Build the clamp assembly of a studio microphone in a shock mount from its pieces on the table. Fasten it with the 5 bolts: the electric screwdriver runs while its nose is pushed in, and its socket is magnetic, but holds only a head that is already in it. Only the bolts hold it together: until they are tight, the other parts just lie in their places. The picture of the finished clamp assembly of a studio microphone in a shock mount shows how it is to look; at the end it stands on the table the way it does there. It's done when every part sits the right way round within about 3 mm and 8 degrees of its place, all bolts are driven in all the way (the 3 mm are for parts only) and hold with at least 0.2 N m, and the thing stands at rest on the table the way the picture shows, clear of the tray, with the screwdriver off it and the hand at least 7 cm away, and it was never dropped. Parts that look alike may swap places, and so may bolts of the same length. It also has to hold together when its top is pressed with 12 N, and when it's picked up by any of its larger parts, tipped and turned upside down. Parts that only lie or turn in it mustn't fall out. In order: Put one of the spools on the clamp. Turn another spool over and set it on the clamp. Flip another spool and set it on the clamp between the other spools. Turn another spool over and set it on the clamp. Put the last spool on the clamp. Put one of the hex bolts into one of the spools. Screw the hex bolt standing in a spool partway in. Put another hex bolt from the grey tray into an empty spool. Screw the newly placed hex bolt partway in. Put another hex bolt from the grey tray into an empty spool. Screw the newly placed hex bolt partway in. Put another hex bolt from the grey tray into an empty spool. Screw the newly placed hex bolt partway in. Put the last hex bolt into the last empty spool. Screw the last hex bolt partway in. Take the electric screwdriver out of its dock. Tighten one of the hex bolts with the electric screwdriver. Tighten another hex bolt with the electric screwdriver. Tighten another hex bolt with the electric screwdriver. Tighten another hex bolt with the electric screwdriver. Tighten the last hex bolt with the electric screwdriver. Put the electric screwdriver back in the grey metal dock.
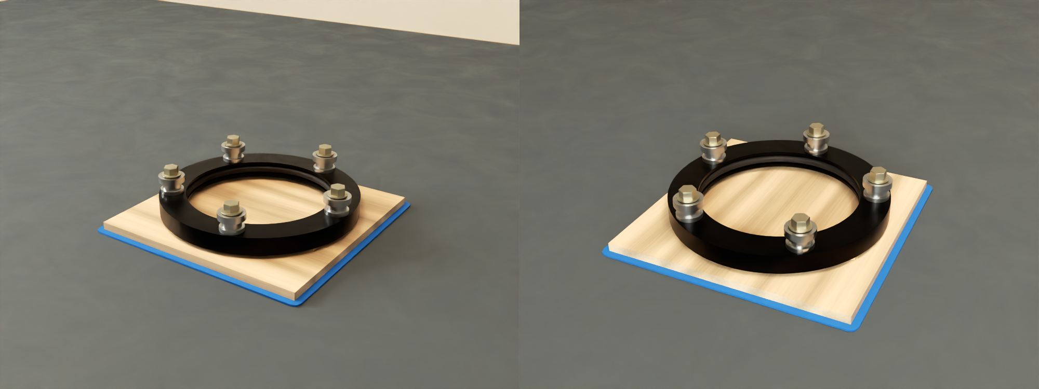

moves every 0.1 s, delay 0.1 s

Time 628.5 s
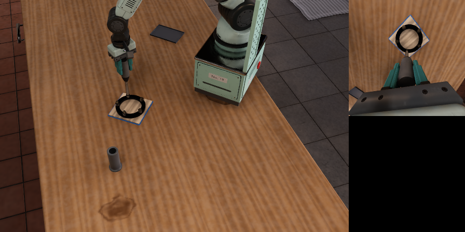C549 R451755530500600500420500440034e500632533

R501503500
R501504500
hold
R500503500
hold
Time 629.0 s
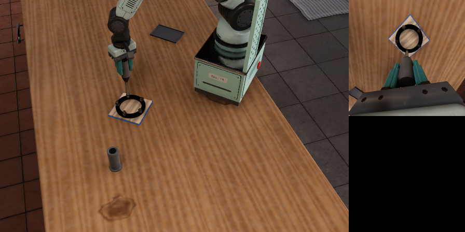C549 R451755530500600500420500440034e500632532

R500503500
R500504500
hold
hold
hold
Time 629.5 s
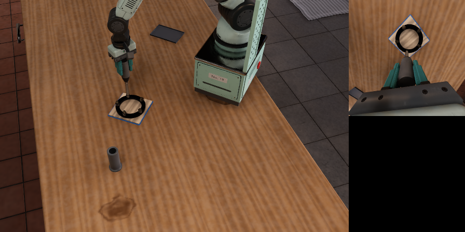C549 R451756530500600500420500440034e500632532

hold
R500504500
R500504500
R500503500
hold
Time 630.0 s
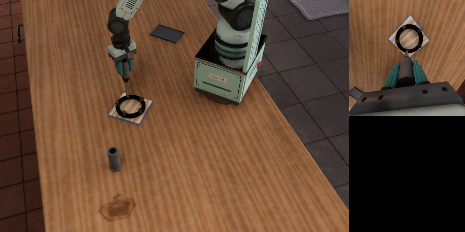C549 R451756530500600500420500440034e500632532

R500503500
R500504500
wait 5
Re497501504
hold
hold
hold
